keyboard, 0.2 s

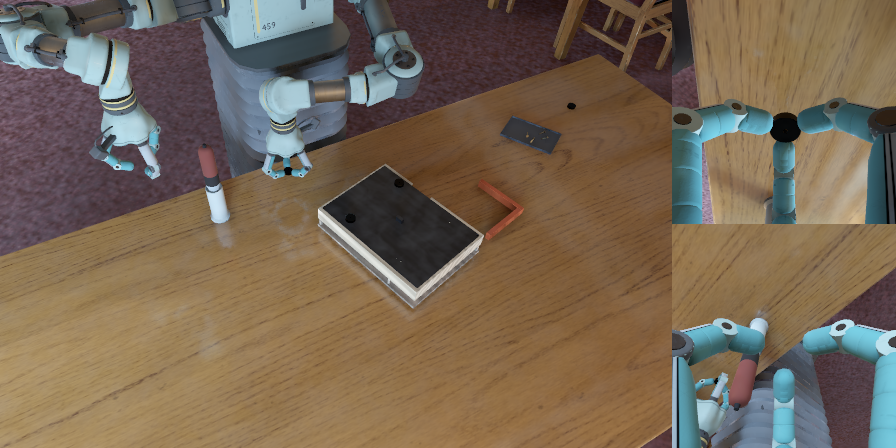R -371 742 755, 0 100 0, -68 0 74, 34, tips 0 -25 132, 21 12 132, -21 12 132. L -113 960 960, 0 100 0, 92 0 -39, 21, tips 0 20 132, 16 -9 132, -15 -9 132. Base. Camera 1002, 1 77 64, 100 -1 0

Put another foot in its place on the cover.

R> x1 L> d1 r29 x3
